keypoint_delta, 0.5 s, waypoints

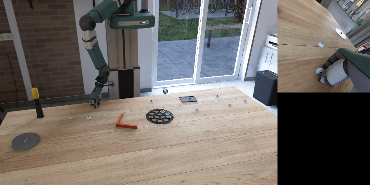R -298 789 1374, 2 100 2, -63 3 -78, 0, tips 16 37 122, 17 56 123, 6 43 71. Base. Camera 803, 0 45 90, 100 1 0

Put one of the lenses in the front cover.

R499501499502499502501499502t501511496i501491497m500500494
